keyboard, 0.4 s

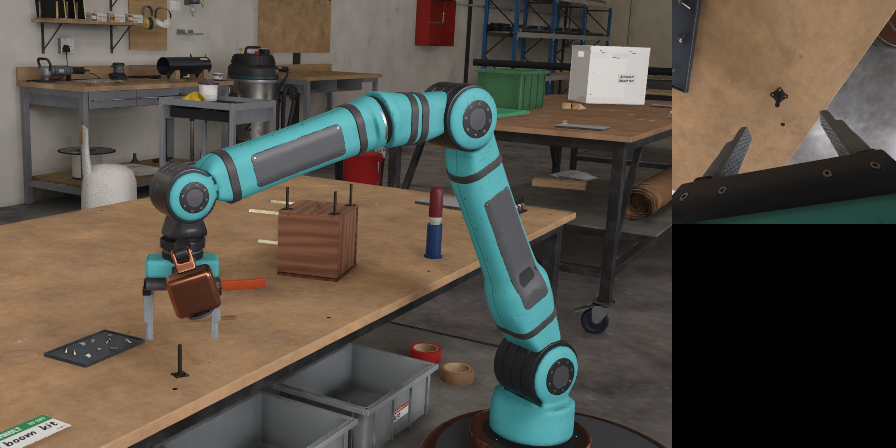R -229 471 1339, -1 100 1, 99 1 15, 90. Base. Camera 555, 1 21 98, 100 -3 0

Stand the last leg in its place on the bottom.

> a1 f1 s1 q1
